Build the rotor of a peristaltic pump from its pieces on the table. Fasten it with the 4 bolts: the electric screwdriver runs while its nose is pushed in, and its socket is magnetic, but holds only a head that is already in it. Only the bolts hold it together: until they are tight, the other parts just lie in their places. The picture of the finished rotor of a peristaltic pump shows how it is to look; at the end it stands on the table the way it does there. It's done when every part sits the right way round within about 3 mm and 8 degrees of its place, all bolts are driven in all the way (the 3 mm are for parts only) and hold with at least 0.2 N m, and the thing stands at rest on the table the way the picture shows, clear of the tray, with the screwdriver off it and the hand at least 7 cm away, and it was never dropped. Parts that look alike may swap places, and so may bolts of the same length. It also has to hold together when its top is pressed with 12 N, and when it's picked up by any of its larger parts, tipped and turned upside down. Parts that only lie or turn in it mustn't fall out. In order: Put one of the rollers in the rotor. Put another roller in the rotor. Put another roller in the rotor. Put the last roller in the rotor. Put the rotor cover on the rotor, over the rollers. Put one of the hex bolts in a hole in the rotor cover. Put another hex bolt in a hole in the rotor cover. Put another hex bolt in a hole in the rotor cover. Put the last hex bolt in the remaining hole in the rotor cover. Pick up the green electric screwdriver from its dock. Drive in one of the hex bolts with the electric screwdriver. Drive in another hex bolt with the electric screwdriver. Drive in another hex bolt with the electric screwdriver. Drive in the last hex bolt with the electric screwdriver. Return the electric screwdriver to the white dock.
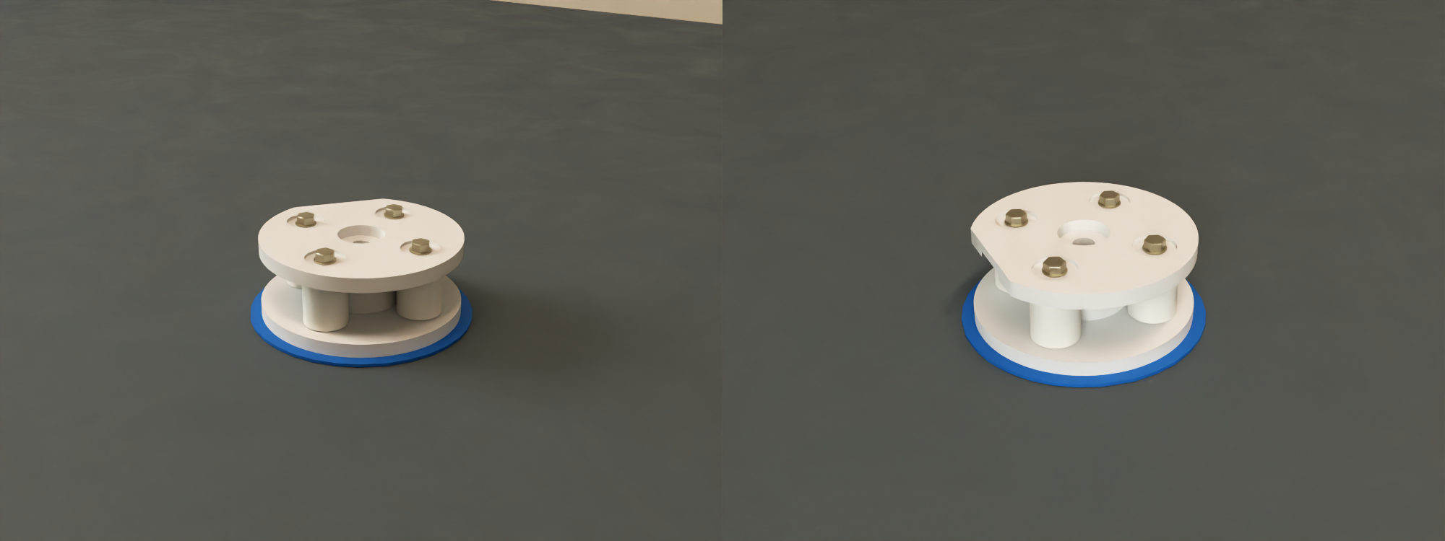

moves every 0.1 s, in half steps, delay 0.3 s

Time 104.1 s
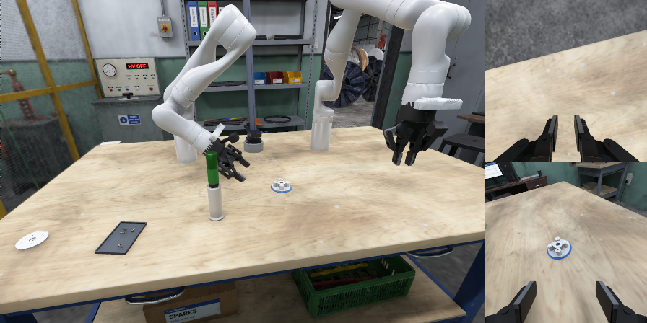C523 R498585426577564496481518403080e495478429 L608561395501600501400501508024e582447459

R398500478520518517500e456490478
R400500470520520517500
R403502462519520518500e474502482
R403500454518520518500
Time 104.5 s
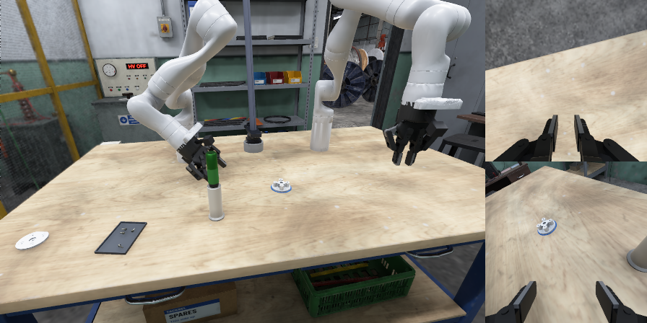C523 R476584424569573497466528410081e482474422 L608561395501600501400501508024e582447460

R404500450518520518500e479512479
R407500449516520517500
R409500447516522517500e482520478
R407500449513524519500
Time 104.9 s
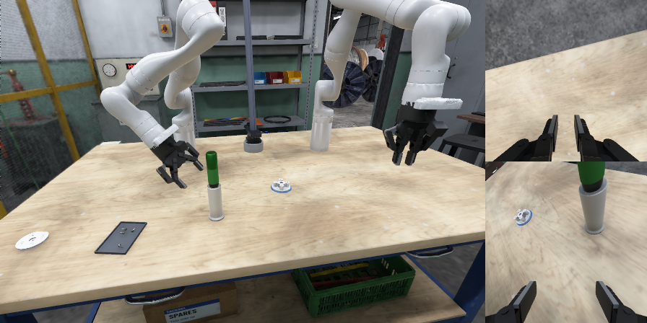C523 R455584415559581497449535421081e474474418 L608561395501600501400501508024e582447460

R409500449513522519500e478526475
R409500449511524518500
R411502450511524518500e475530474
R407502449509524517500
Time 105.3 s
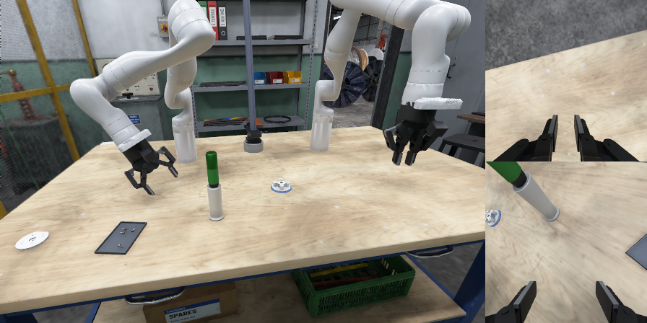C523 R435584405547588498432535436081e469478413 L608561395501600501400501508024e582447460

R407500449509524517500e469534472
R407496449509526517500
R411498450507526517500e468532476
R409496449505526518500
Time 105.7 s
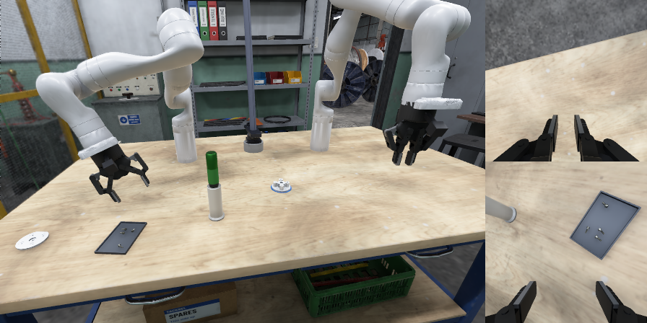C523 R415584394535594499418531452081e463484407 L608561395501600501400501508024e582447460

R411498450505524518500e463532478
R407496449505524518500
R408500451505526518500e456534480
R408500451503526518500
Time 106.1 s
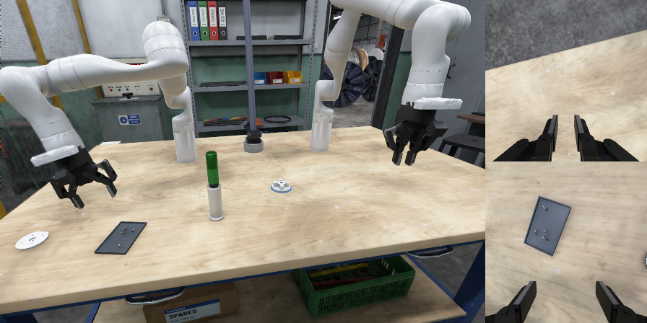C523 R395583383523597500407522471081e455491402 L608561395501600501400501508024e582447460

R413504455501524517500e457534483
R422506460501522517500
R443514468500516513500
R459516477500512508500
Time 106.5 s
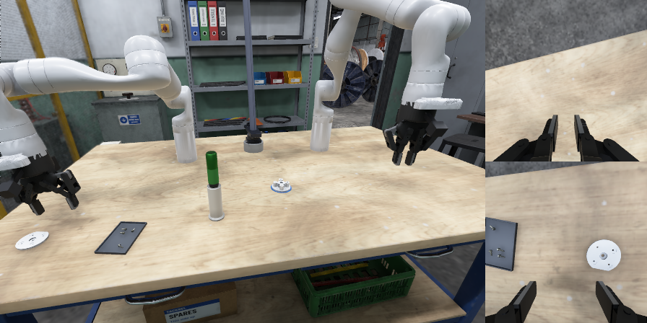C523 R375582373510599501401510490081e444498397 L608561395501600501400501508024e582447460

R479518487498506506500
R494514494
hold
hold
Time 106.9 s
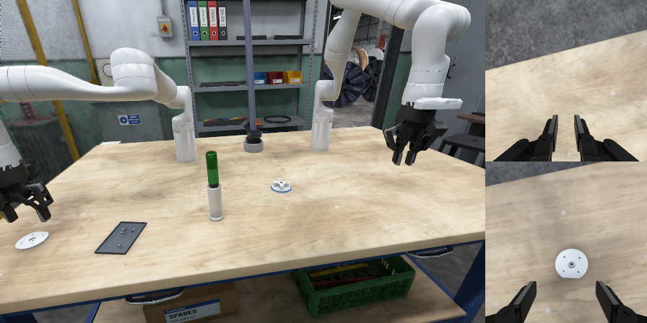C523 R364585367502600501400502502081e436503395 L608561395501600501400501508024e582447460

hold
hold
hold
hold
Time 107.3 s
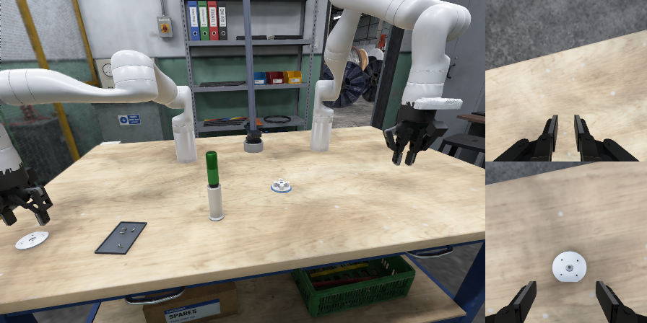C523 R364587366501600501400501502081e436505395 L608561395501600501400501508024e582447460

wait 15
R500502500
R498508499e499512498
R496518499500502500500
R495530496
R493536496500502500500
R495542496500502500500
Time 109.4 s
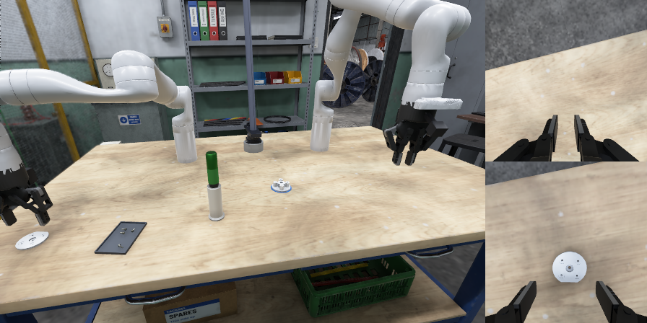C523 R363587366501600500400501502080e436505394 L608561395501600501400501508024e582447460

R495538496
R497528497e497522495
R498520501
R500510500
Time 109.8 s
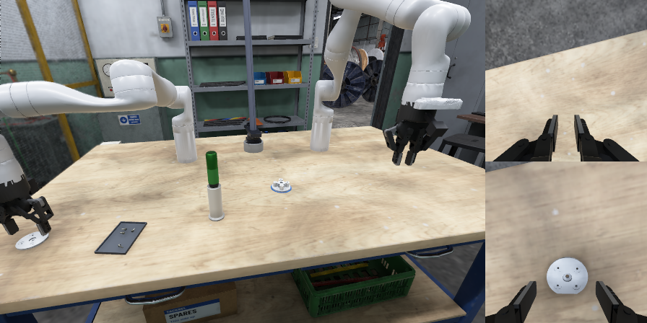C523 R362595366501600501400501503081e435510393 L608561395501600501400501508024e582447460

R502506501
hold
hold
hold
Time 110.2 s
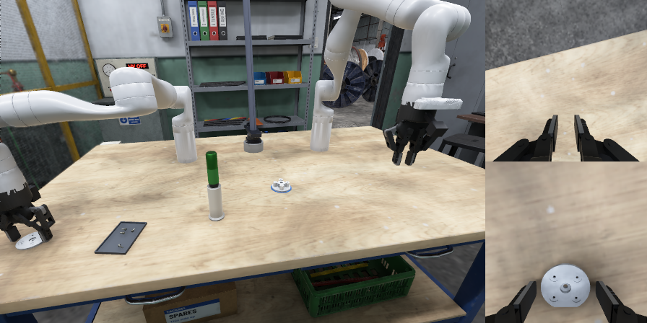C523 R362599365501600500400501503081e434513393 L608561395501600501400501508024e582447460

R500498500500500500460
R500498500500500500460
R500500500500500500460
R498504501500502500490
R499504502500502500490
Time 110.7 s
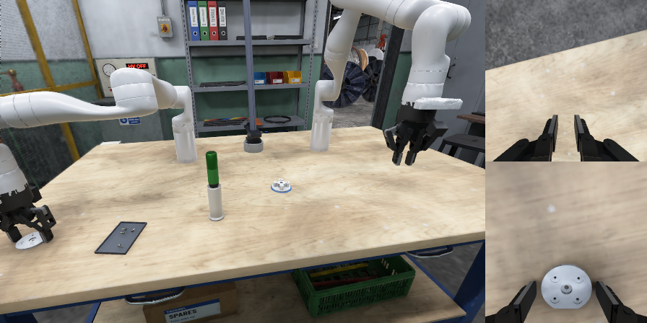C523 R362600365501600500400501503080e435513393 L608561395501600501400501508024e582447460

R498504499500500500490
hold
hold
hold
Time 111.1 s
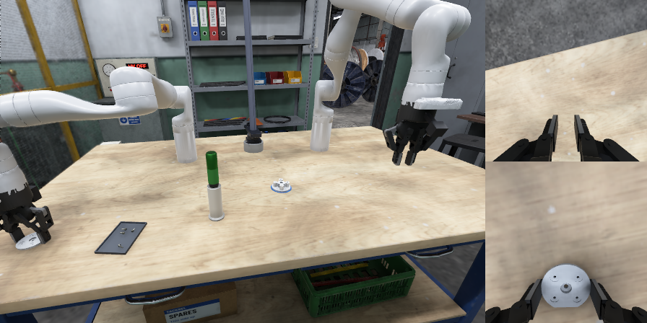C523 R362599365502600500400502504065e435513393 L608561395501600501400501508024e582447460

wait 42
R499502502
R499496502
R500488500
R501472498
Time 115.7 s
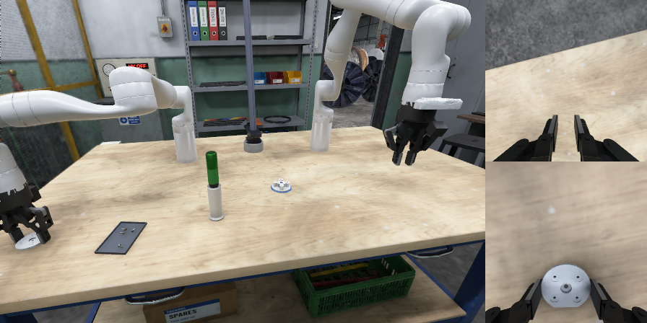C523 R362599365502600500400502503065e434513393 L608561395501600501400501508024e582447460

R501458498
R505452506500496500500e505476506
R511454514500490500500
R525464528500480500500
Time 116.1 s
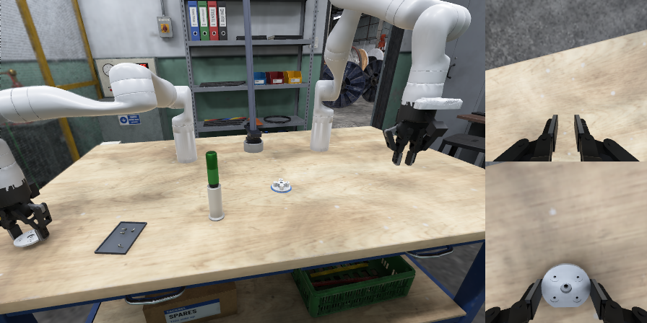C523 R362595365501600500400501504065e435511393 L608561395501600501400501508024e582447460

R539474543502470501500
R548488554502464501500e555452519
R550492557502460501500e550430530
R552496562502458501500e543414538
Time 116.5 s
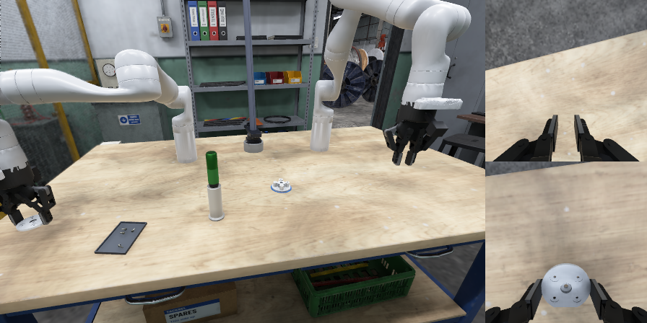C523 R366587370501600500400501493065e438504395 L608561395501600501400501508024e582447459

R560496564500456500500e539402550
R563496567500452500500e531394562
R568498573502448501500e522386573
R571498578502446501500e508382584
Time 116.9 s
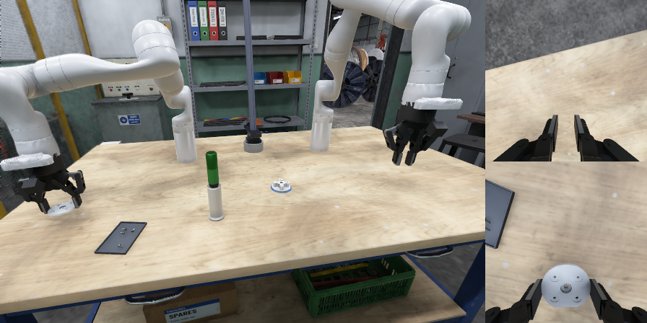C523 R377585382501600500407501463065e449490401 L608561395501600501400501508024e582447459

R570496580502446501500e497386591
R571494576502444501500
R576494567501442502500
R583496557500442500500
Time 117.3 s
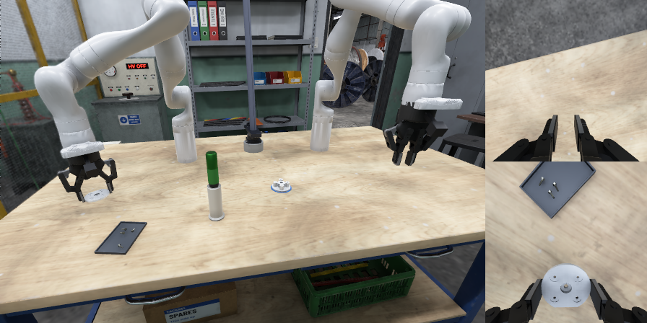C523 R391585398502600501429502430065e454466416 L608561395501600501400501508024e582447459

R590496540500442500500
R597498525502440501500e540468562
R604496515502438501500
R607496512500438500500e543478559
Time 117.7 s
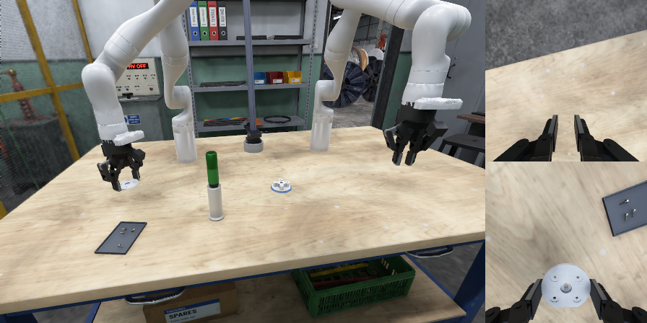C523 R408584412501600501465501406065e456449433 L608561395501600501400501508024e582447459

R606496509500438500500
R606496507500438500500
R607496505500438500500e531488549
R607496505498438499500
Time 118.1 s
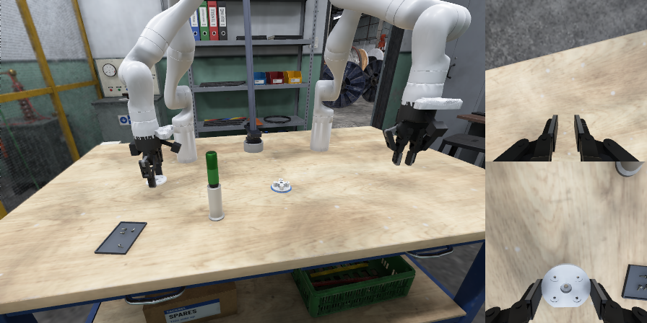C523 R430583415500600502511502401065e464443447 L608561395501600501400501508024e582447459

R606498507500438500500e530496540
R606496507500438500500
R606498509500438500500e530502532
R606496509501438498500
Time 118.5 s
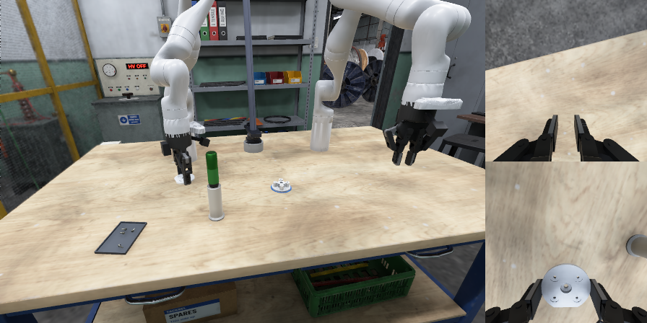C523 R453583415499600501555501416065e471440458 L608561395501600501400501508024e582447459

R606496509500438500500
R606496507500438500500e529508521
R606498509500438500500
R606498509501438498500e514508502
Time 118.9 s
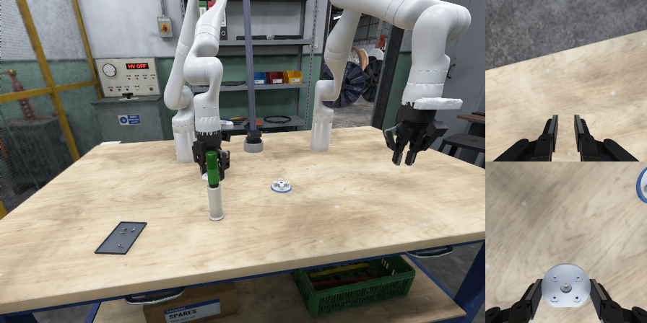C523 R476582417498600501587502451065e477440465 L608561395501600501400501508024e582447459

R606496509500438500500e498504485
R605496507500438500500e497508474
R605496507500438500500e504514472
R603498506498438499500e507518464
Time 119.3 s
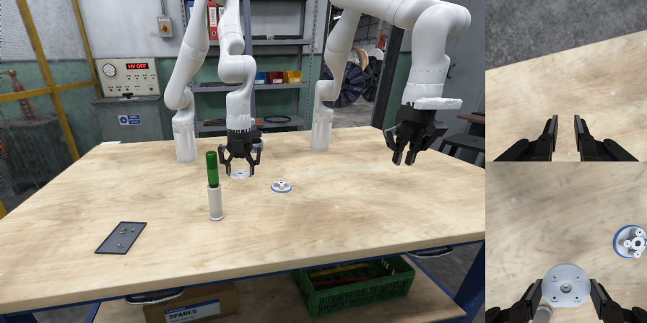C523 R499581418498600500600502496065e483442468 L608561395501600501400501508024e582447459

R603498506499440498500e507522456
R596502506501444498500e511528451
R578506505500456500500e511530455
R556514502500468500500e513528462
